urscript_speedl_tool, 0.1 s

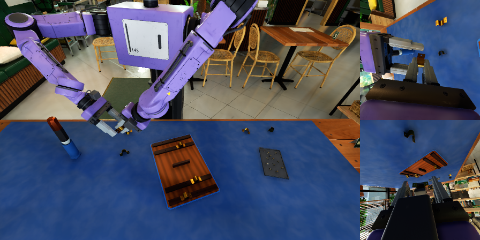R -236 466 464, 68 71 -19, 27 0 96, 60. L -215 458 455, -68 71 19, 68 71 -18, 18. Base. Camera 634, 1 68 74, 100 -2 0

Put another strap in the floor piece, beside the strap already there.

speedl(in_tool([0.005, -0.006, -0.113, -0.02, 0.05, -0.11]), a=5) # right
rq_move(91) # right
speedl(in_tool([-0.009, 0.006, -0.064, 0.00, 0.00, 0.00]), a=5) # left
rq_move(255) # left
set_base([0.000, 0.000, 0.00])
